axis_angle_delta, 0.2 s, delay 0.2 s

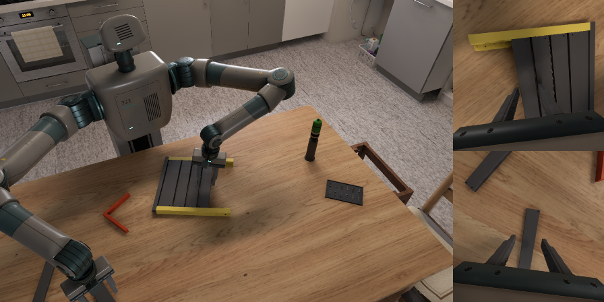R 670 -415 74, -1 0 -100, -15 99 0, 69. L 425 107 35, -9 -11 -99, -60 -79 14, 51. Base. Camera 1228 -305 1114, -59 38 -71, 56 83 -2

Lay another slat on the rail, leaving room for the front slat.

right position: 0.0 0.2 -2.5
left position: 0.0 0.0 -0.1; rotation: 0.97 -0.22 -0.14 0.1
base: 0.0 0.0 0.0
